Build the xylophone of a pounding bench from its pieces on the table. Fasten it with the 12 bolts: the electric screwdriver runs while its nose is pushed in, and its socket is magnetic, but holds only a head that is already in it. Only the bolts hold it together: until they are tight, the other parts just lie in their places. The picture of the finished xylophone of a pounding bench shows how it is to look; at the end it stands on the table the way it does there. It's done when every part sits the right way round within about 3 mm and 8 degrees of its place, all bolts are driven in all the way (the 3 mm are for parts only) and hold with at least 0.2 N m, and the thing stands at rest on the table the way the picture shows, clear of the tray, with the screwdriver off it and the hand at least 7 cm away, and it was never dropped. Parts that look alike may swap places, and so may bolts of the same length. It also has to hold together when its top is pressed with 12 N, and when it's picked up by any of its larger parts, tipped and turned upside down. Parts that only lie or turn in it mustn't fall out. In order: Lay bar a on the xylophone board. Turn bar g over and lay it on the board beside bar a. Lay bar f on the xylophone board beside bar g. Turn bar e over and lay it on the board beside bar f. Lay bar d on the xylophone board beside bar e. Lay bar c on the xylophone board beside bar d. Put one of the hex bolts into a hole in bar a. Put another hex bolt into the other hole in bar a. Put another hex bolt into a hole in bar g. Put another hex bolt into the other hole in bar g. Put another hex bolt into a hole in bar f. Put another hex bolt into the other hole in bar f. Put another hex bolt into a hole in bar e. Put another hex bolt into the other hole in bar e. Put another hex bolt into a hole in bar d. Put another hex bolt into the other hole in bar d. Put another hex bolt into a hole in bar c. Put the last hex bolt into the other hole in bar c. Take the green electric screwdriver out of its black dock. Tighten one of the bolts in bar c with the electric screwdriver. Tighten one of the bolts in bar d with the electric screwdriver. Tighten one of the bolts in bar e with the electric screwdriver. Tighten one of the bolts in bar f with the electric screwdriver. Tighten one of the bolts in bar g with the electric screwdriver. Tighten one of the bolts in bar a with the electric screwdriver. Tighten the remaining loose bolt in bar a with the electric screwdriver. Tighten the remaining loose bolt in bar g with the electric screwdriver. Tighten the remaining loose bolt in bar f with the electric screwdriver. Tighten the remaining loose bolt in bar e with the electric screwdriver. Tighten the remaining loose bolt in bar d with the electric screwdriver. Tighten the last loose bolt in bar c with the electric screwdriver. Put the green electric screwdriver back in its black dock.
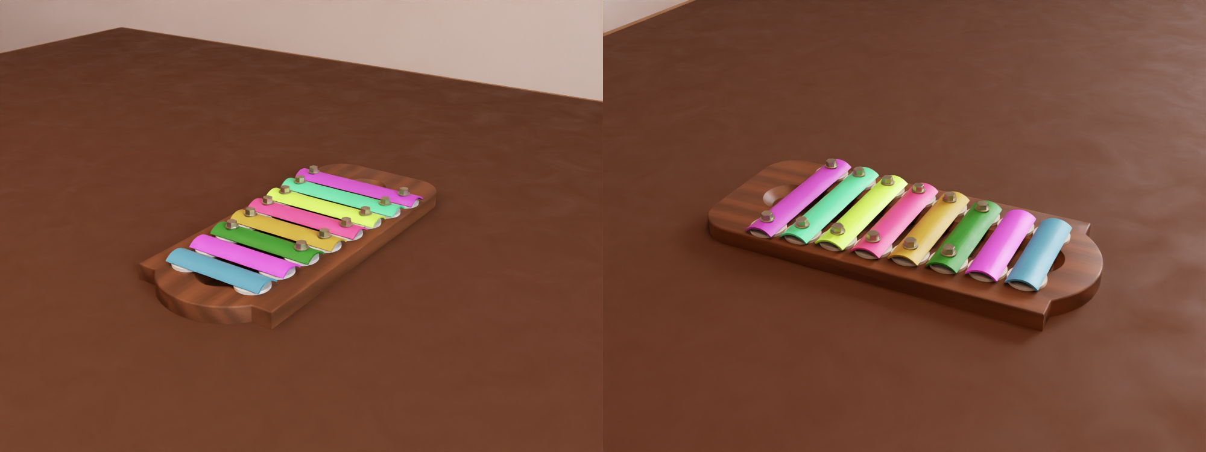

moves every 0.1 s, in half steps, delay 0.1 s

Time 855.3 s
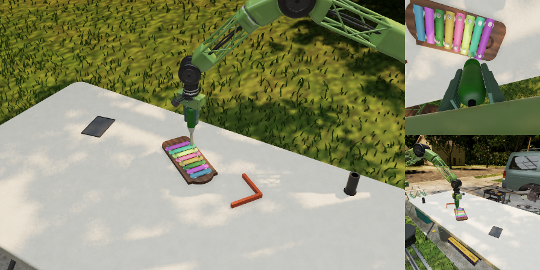C536 R488747612501600502418500557036e577608603

R500492500
R500490500
R502488501
R502492501
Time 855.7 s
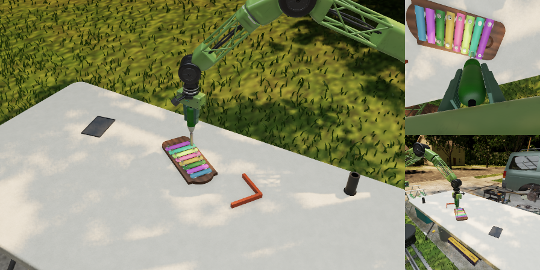C536 R488745612501600502418500557036e578607603

hold
hold
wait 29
R500496500
hold
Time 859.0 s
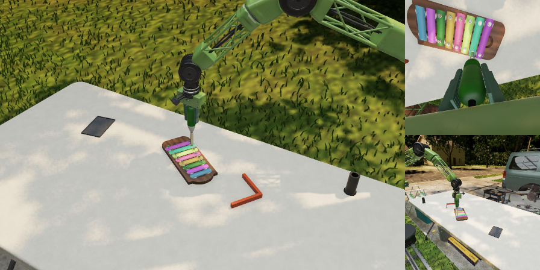C536 R488745612501600502418500557036e578607603

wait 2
R501496496
R506488485
R511482476
R512488472
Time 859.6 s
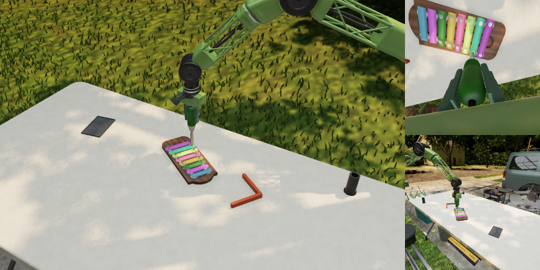C536 R489743610501600502418500557036e579604601

R509500475
R504506485
R502504492
R501504496
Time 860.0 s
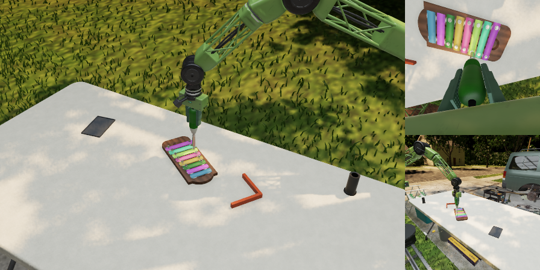C536 R491744605501600502418500557036e579604599

R501504498499506502500
R500502500499520502500
R500500500500532500500
R500500500500536500500
